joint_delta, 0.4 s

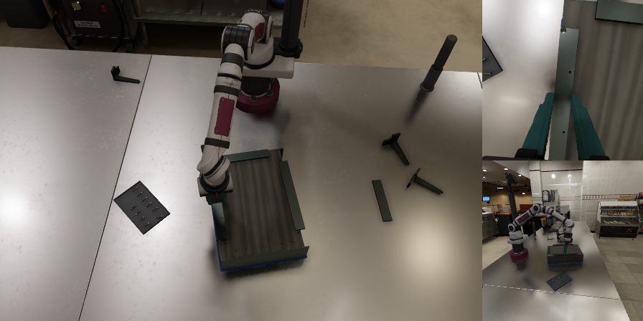R joints 7 51 68 -27 82 -44, 467 -74 101, -17 -4 -99, -25 97 0, 25. Camera 981 36 1108, -54 -5 -84, -8 100 0

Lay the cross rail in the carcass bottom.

R499511493502495503476
